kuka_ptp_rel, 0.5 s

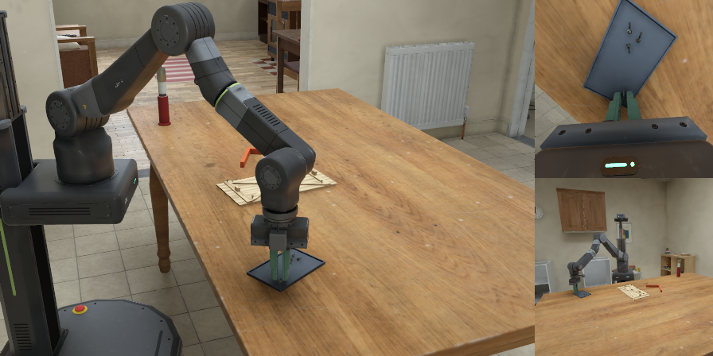R joints 35 64 58 0 58 -115, 553 -425 785, 1 -1 -100, 99 -17 1, 10. Torso joints 432. Base. Camera 490 -1420 1420, 3 92 -39, 100 -3 0

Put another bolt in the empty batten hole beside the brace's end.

PTP_REL {A1 -0.03, A2 0.72, A3 -0.06, A4 0.00, A5 -0.61, A6 0.14}
